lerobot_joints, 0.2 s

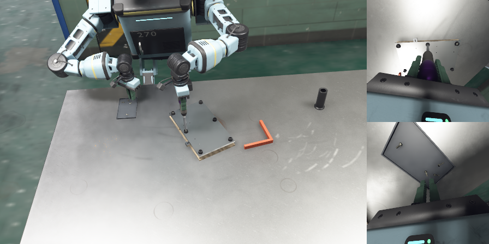R joints 83 44 -88 136 -121 93 127, 300 -154 36, 0 0 -100, -58 -81 0, 9. L joints 116 23 -86 82 -90 94 -22, 566 111 204, 0 0 -100, -99 -17 0, 34. Torso joints 414. Base. Camera 1749 168 1287, -70 -4 -71, 2 100 -8
{"right_j1.pos": 82.8, "right_j2.pos": 44.0, "right_j3.pos": -87.7, "right_j4.pos": 136.4, "right_j5.pos": -121.3, "right_j6.pos": 92.7, "right_j7.pos": 126.8, "right_grip.pos": 8, "left_j1.pos": 115.9, "left_j2.pos": 23.3, "left_j3.pos": -85.7, "left_j4.pos": 81.6, "left_j5.pos": -90.5, "left_j6.pos": 94.4, "left_j7.pos": -22.1, "left_grip.pos": 31, "t1.pos": 414.1, "forward.pos": 0.0, "left.pos": 0.0, "turn_left.pos": 0.0}

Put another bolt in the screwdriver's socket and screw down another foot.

{"right_j1.pos": 82.8, "right_j2.pos": 44.0, "right_j3.pos": -87.7, "right_j4.pos": 136.4, "right_j5.pos": -121.3, "right_j6.pos": 92.7, "right_j7.pos": 126.8, "right_grip.pos": 9, "left_j1.pos": 115.9, "left_j2.pos": 23.4, "left_j3.pos": -85.6, "left_j4.pos": 81.7, "left_j5.pos": -90.5, "left_j6.pos": 94.4, "left_j7.pos": -22.1, "left_grip.pos": 0, "t1.pos": 414.2, "forward.pos": 0.0, "left.pos": 0.0, "turn_left.pos": 0.0}
